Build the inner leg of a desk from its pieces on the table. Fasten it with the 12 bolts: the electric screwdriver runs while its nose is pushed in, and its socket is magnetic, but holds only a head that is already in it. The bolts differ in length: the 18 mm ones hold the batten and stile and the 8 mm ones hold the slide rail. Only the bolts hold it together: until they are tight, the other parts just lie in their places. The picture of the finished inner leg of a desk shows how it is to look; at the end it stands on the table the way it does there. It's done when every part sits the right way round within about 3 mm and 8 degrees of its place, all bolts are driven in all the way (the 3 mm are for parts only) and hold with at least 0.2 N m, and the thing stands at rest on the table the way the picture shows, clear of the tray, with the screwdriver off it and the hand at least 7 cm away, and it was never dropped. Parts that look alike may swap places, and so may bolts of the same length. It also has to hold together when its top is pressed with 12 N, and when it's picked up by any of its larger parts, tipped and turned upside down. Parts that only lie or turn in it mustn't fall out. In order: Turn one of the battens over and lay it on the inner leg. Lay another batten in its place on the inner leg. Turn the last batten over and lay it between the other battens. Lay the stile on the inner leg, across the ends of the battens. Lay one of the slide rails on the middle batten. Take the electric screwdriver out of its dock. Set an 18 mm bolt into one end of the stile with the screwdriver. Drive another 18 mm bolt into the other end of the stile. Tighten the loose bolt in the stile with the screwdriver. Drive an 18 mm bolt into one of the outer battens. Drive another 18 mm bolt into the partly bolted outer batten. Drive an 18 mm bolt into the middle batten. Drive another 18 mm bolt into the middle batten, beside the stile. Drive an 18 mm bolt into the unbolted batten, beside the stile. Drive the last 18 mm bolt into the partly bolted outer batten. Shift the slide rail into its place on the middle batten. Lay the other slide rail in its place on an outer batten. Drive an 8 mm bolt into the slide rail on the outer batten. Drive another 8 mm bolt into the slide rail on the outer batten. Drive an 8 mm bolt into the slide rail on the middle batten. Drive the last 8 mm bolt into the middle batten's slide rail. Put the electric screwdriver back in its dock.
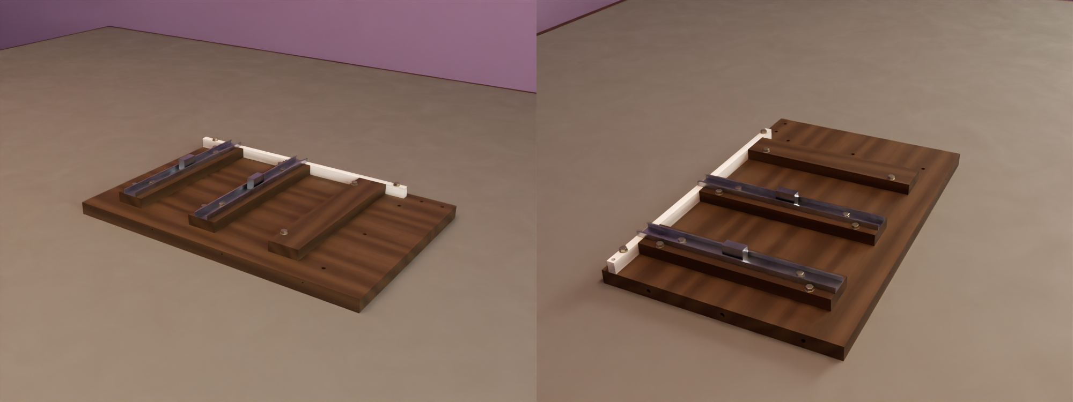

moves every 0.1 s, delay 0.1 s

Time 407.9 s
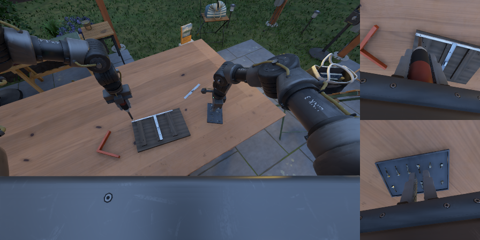C560 R554685370500600500506500600013e575577325 L432650348500600499594500535032e392546317 E500560

R500508499500502500500 L500505502
R500512500 L500505501
R500513500500501500500 L500504500
R500510499 L500504499
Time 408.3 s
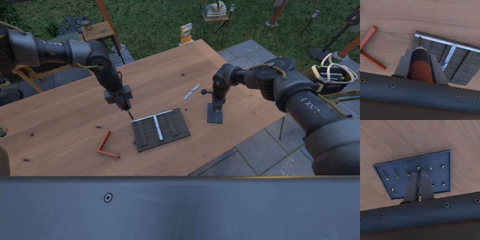C560 R554688370500600500507500600006e574580325 L432652349500600499594500535032e392548317 E500560

R501505499 L500504499
L501504499
L501505499
L500504499
